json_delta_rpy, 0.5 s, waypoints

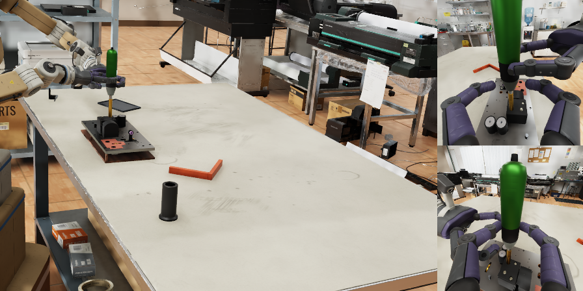R 504 -45 978, 69 70 -16, 71 -70 -1, 27, tips 0 -21 145, 0 22 146. L 504 -32 944, 49 -85 -18, -87 -50 0, 47, tips 0 33 131, 0 -31 130. Base. Camera 833 -2004 1457, 2 94 -33, 100 1 8

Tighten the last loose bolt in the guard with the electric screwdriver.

{"right": {"position": {"x": 0.0, "y": 1.0, "z": 13.9}, "rotation": {"roll": 0.2, "pitch": -0.3, "yaw": 0.0}, "grip": 0.10, "thumb": {"thumb_x": 0.0, "thumb_y": 27.2, "thumb_z": -12.2}, "index": {"index_x": 0.0, "index_y": -39.8, "index_z": -22.3}}, "left": {"position": {"x": -25.7, "y": 45.1, "z": 2.4}, "rotation": {"roll": -0.1, "pitch": -0.1, "yaw": -0.1}, "thumb": {"thumb_x": 0.0, "thumb_y": -0.1, "thumb_z": -0.7}, "index": {"index_x": 0.0, "index_y": -1.0, "index_z": 0.1}}}
